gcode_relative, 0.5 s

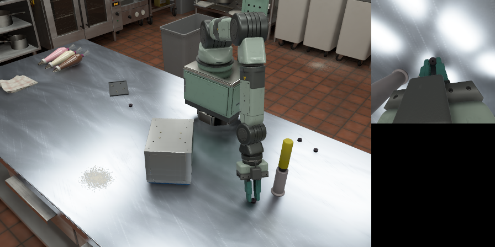R 353 411 16, 24 29 -93, 78 -63 0, 18. Camera 1136 790 892, -62 -54 -57, -66 75 0

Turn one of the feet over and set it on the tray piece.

G91 G1 X7.6 Y-10.9 Z47.5 A-2.6 B2.1 C2.8 S0.3
